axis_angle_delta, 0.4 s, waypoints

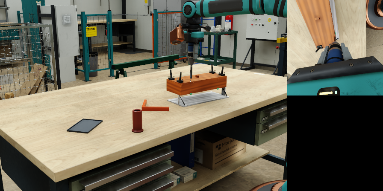R 652 92 247, 1 2 -100, -100 0 -1, 37. Camera -587 1229 505, 80 -54 -26, -57 -82 -2

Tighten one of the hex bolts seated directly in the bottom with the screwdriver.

position: 0.3 0.0 0.4; rotation: 0.65 0.43 0.63 0.1; gripper: 2.7
